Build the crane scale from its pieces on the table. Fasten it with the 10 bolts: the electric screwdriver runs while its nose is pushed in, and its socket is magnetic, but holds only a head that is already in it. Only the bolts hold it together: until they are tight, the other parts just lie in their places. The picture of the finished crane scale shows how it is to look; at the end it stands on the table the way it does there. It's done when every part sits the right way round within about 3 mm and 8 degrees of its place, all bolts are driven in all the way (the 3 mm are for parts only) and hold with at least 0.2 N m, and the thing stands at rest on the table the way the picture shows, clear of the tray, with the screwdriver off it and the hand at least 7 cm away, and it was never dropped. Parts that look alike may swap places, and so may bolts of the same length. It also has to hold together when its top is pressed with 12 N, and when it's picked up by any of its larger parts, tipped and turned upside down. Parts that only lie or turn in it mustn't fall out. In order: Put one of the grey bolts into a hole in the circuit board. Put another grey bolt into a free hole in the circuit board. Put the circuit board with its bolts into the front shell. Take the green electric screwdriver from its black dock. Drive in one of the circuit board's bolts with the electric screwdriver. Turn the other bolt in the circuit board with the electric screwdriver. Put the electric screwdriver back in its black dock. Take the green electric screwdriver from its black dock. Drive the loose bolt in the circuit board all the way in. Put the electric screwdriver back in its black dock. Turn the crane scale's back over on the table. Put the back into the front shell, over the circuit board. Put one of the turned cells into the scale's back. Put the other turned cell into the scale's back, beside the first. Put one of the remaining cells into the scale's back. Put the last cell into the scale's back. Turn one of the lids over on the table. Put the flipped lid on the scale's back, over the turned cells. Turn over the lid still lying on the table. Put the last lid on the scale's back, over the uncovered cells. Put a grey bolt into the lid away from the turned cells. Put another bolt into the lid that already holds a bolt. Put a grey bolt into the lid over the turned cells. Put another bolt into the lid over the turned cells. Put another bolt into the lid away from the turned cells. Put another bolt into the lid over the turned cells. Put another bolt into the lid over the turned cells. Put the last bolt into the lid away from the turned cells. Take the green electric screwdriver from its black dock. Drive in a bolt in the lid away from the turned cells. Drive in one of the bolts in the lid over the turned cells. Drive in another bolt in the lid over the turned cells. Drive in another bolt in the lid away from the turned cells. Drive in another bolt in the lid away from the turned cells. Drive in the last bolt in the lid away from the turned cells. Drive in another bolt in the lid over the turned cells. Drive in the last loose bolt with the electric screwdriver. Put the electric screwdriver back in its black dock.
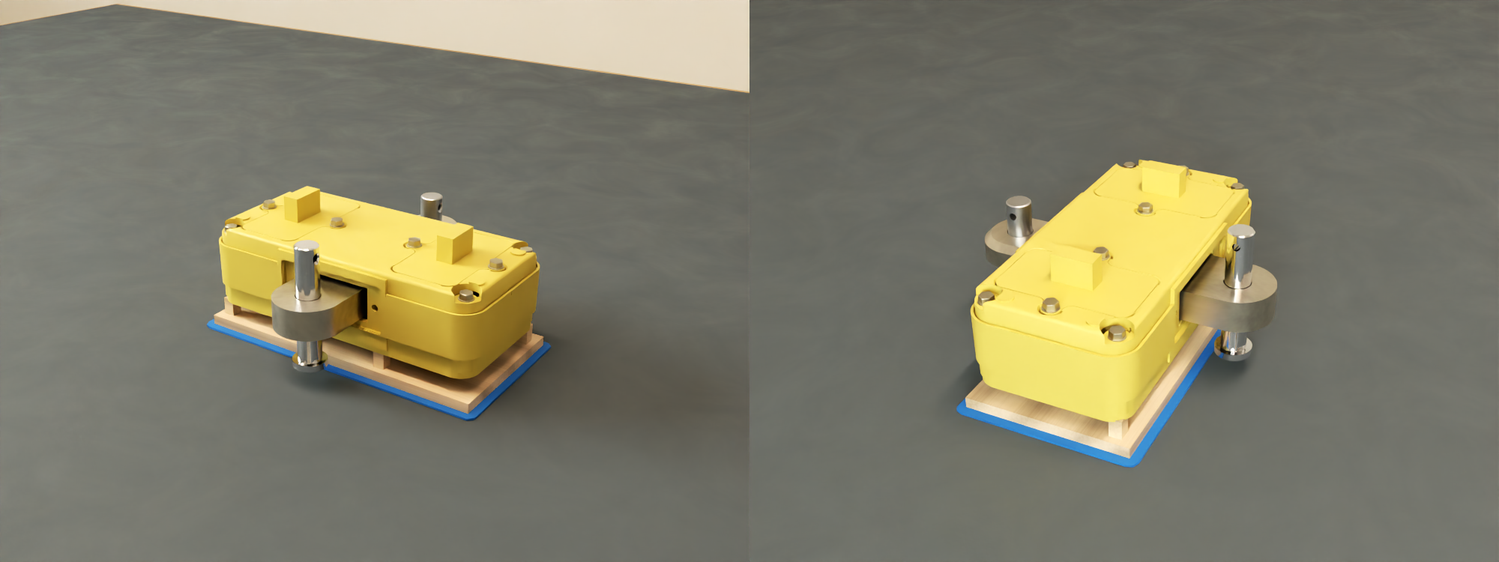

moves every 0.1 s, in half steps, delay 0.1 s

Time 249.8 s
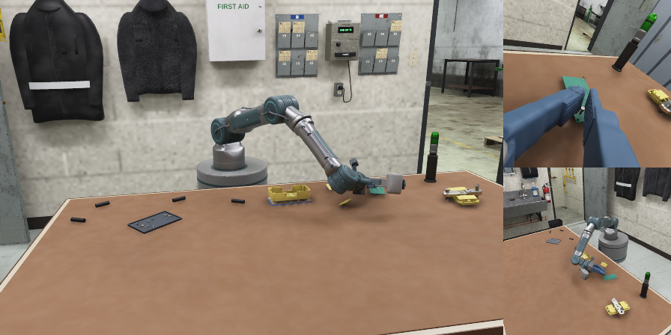C516 R613627622562531572578487439006e525557641

R498506500
R500504500
R500502500
hold
R500500502
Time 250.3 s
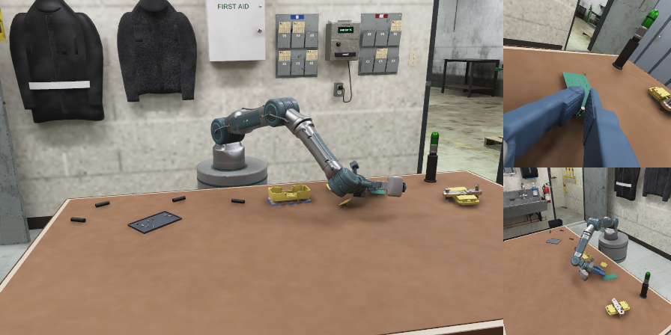C516 R613629621562531572578487439006e525559640

R502500504
R502500504
R500500504
R500500504
R500500504
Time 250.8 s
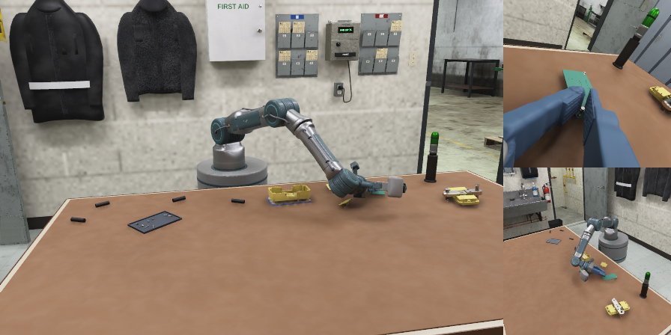C516 R614630621562531572578487439006e525560640

R500500504
R500502504
hold
R498500502
R498498502
